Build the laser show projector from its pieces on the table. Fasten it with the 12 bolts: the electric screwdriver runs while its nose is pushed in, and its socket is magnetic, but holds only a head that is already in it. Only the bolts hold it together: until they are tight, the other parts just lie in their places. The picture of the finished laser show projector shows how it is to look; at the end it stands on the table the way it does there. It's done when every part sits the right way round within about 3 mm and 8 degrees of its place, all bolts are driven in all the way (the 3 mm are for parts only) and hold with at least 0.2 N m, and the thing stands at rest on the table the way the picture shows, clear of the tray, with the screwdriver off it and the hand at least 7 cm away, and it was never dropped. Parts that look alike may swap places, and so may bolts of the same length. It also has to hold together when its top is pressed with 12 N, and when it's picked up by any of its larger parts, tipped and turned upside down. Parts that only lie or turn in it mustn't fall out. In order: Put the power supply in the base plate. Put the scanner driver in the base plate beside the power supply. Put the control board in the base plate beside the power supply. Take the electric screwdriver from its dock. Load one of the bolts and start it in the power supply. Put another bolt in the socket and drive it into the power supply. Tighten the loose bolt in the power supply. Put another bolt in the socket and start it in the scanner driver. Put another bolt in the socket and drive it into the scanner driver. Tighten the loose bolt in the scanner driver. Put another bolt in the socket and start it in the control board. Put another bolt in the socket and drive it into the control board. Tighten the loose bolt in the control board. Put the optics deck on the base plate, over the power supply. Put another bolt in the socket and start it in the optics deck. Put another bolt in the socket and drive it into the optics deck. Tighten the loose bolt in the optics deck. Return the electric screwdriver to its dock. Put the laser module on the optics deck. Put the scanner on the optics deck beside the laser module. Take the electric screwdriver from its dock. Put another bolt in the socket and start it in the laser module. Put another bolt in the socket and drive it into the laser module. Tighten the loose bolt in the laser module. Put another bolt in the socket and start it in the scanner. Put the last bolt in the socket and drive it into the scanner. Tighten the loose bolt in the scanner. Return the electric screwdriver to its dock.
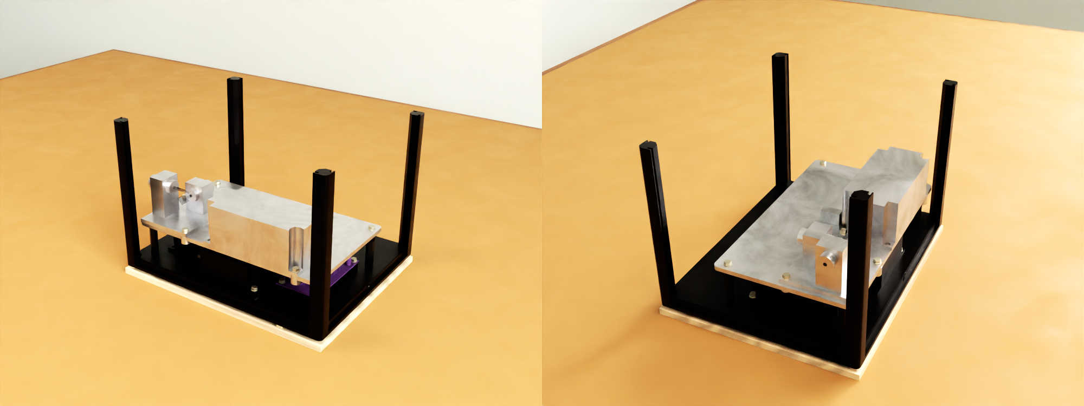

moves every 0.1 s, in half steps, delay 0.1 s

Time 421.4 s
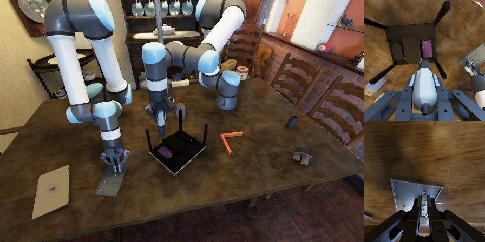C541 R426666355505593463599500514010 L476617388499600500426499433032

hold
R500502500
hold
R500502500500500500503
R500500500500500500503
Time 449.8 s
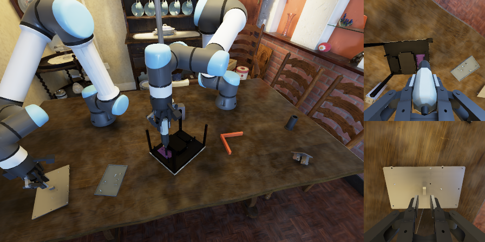C541 R360656332506600502545499410024 L482613370499600500426499433032

hold
hold
hold
hold
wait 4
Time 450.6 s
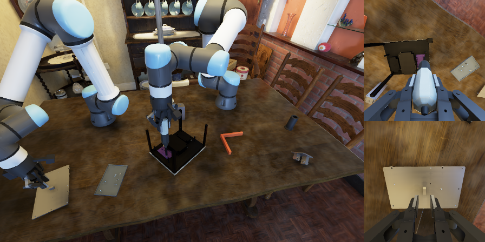C541 R360656332506600502545499410024 L482613370499600500426499433032

hold
hold
hold
hold
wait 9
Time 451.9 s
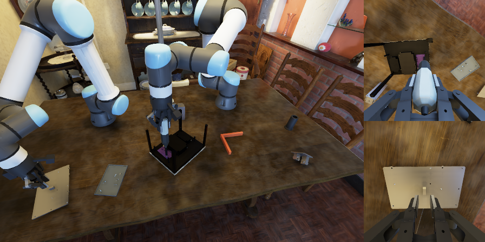C541 R360656332506600502545499410024 L482613370499600500426499433032

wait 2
L503500500
L504504498
L505508497
L505508497
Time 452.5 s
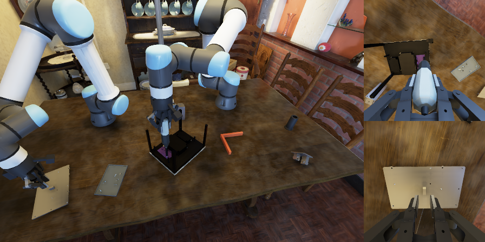C541 R360656332506600502545499410024 L482615370499600499426499433032

L504508498
L503506500
L501504498
L500502500
